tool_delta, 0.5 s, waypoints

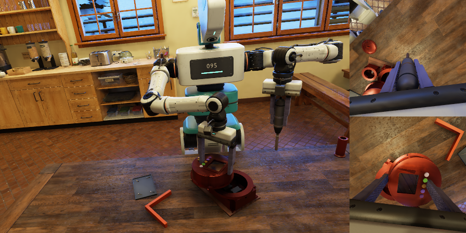R 103 540 742, -4 100 4, -79 -6 61, 109. L 375 430 845, 0 100 0, 85 0 -53, 36. Base. Camera 718, -4 40 92, 100 10 0

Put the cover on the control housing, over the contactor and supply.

R464452491500498539490 L501500499500500500464 B500500500
